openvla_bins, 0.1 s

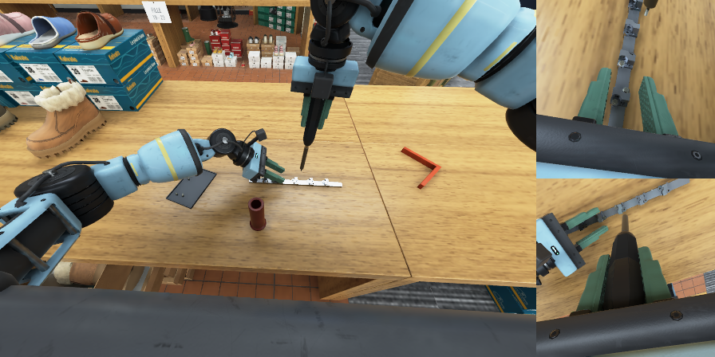R 101 -130 418, -1 62 79, 98 18 -13, 27. L 39 -12 587, 81 39 44, -6 80 -60, 31. Base. Camera 1265, 0 -60 -80

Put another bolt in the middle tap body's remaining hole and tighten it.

128 134 137 128 128 128 0 128 131 131 127 123 132 82 128 128 128
